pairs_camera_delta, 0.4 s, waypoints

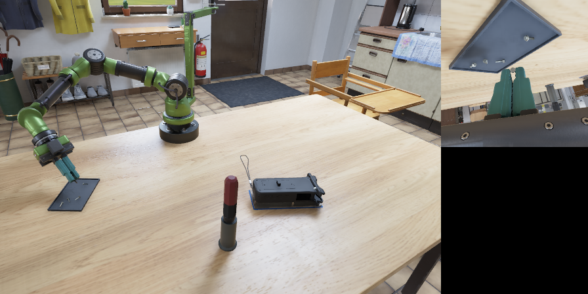R -450 91 847, 57 82 4, 61 -46 64, 6. Camera 584, 3 -86 -52

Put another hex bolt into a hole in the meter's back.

position x=+82 y=-64 z=-9 rotation rx=+26.1 ry=-1.7 rz=+11.9 grip=-6
